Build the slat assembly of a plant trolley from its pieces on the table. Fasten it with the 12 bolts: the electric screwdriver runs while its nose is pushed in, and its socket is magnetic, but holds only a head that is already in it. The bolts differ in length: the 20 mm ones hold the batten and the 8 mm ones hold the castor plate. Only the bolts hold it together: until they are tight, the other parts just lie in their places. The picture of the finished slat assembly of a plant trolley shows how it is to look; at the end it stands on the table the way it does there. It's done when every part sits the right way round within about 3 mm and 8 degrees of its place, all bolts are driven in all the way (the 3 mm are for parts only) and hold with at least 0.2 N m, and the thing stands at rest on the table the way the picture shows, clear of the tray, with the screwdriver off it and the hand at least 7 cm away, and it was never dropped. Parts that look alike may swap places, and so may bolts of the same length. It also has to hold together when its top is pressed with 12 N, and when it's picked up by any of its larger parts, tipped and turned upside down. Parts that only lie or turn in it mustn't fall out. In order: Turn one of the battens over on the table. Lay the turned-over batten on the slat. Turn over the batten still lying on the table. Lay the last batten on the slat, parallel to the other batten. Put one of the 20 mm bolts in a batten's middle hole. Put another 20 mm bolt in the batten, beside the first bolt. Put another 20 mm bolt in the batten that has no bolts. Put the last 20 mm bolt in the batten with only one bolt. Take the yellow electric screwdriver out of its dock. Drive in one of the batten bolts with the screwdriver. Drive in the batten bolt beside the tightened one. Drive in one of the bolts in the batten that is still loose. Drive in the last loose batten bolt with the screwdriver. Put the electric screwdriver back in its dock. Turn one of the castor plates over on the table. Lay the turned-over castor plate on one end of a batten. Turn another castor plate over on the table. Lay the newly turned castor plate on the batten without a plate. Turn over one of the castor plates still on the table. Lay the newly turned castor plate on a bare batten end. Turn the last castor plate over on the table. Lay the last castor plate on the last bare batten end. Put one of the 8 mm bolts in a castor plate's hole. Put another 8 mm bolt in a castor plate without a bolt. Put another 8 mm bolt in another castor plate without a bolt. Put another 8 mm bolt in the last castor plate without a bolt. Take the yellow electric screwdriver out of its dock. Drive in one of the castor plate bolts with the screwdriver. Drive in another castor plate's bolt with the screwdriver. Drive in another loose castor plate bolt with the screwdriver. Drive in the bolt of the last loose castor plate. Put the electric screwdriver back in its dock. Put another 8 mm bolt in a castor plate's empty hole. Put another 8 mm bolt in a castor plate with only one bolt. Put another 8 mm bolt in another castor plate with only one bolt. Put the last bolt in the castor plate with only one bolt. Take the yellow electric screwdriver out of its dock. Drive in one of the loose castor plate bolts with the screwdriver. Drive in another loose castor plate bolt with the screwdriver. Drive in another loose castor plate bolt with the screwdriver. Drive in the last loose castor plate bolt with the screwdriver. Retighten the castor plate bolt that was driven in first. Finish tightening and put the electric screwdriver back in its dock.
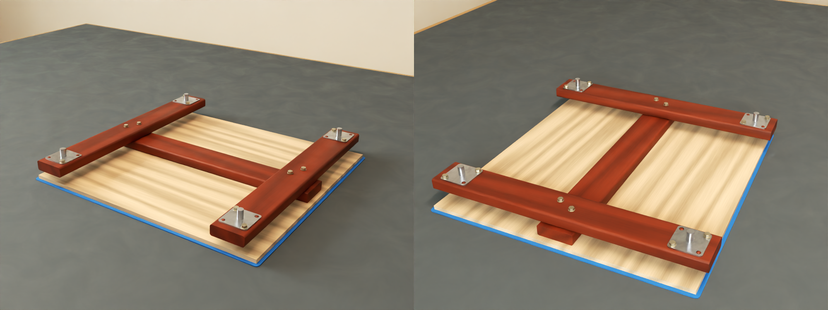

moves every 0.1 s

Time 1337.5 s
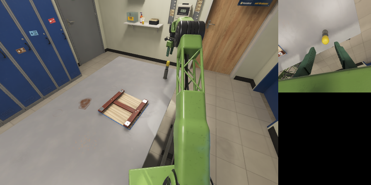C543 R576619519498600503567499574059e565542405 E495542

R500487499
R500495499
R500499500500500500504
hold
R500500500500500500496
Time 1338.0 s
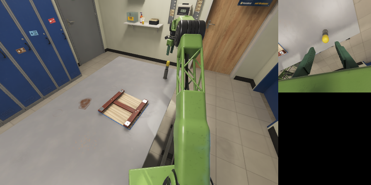C543 R576617519498600503567499574062e565542404 E495542

hold
hold
hold
hold
hold
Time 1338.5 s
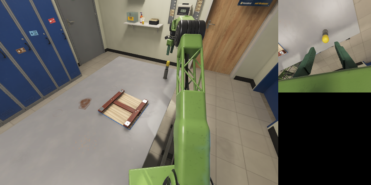C543 R576617519498600503567499574060e565542404 E495542

hold
hold
hold
hold
hold
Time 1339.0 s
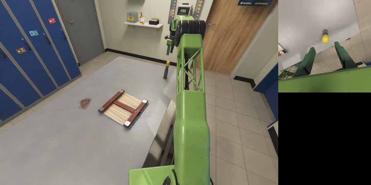C543 R576617519498600503567499574060e565542404 E495542

done
